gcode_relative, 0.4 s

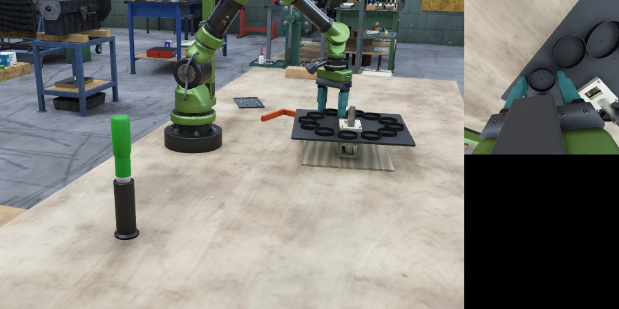R 376 168 98, 0 0 -100, 87 -50 0, 63. Camera 563 -1418 504, -28 90 -33, 95 30 1

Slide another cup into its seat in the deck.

G91 G1 X-1.3 Y-2.1 Z16.0
